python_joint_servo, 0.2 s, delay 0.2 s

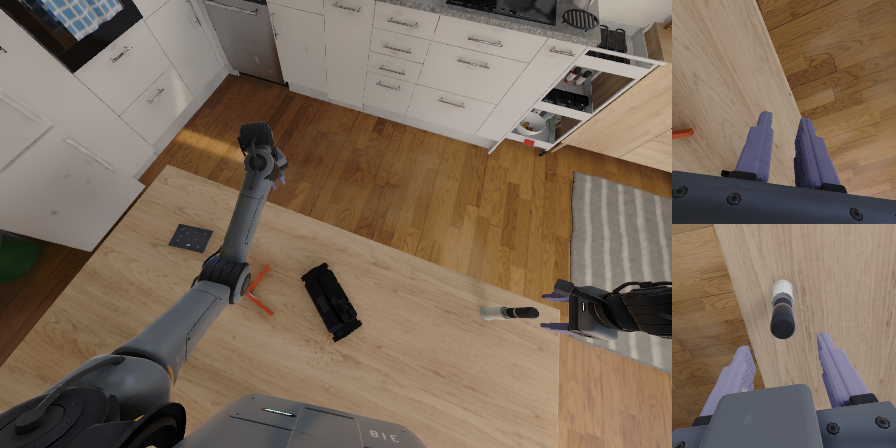R joints 103 95 -112 114 -82 -5 -150, 316 -518 263, 0 0 -100, -98 20 0, 62. L joints 32 6 -7 78 25 -111 -155, 591 279 214, 0 0 -100, 72 -69 0, 24. Torso joints 677. Base. Head 10 68. Camera 216 10 865, 37 7 -93, 18 -98 0
right.servo_j([1.799, 1.657, -1.948, 1.986, -1.439, -0.081, -2.613])
right.gripper.move(0.062)
left.servo_j([0.562, 0.104, -0.124, 1.357, 0.442, -1.941, -2.699])
left.gripper.move(0.024)
torso.move(0.677)
base.move(0.000, 0.000, 0.000)
head.move(0.176, 1.185)

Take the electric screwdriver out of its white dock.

right.servo_j([1.762, 1.645, -1.975, 1.963, -1.376, -0.097, -2.630])
head.move(0.179, 1.186)
